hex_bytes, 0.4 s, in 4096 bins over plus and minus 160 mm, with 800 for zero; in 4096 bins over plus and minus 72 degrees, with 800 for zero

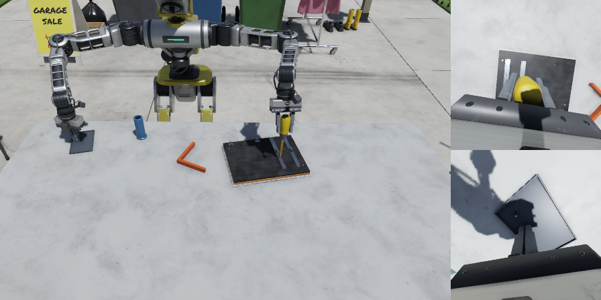R -660 963 1161, 0 100 0, 98 0 -22, 2. L 229 799 1022, 3 93 -37, -100 0 -9, 37. Base. Camera 978, 0 66 75, 100 0 0

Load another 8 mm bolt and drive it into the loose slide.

800800800800800800FFF8457F67A1800800800BFF800800800
